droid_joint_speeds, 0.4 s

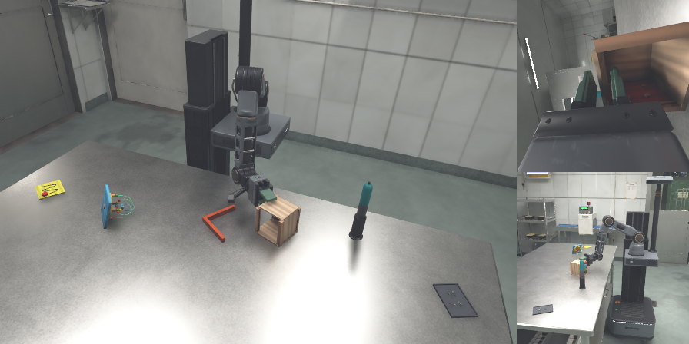R joints 74 55 115 145 82 95, 302 -475 107, 77 -64 0, -1 0 -100, 25. Torso joints 480. Base. Camera 579 -1441 872, -27 80 -54, 94 35 5

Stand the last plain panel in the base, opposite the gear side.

[-0.02, 0.00, -0.03, 0.02, -0.03, 0.03, 1.00, 0.000, 0.000, 0.000, 0.000]
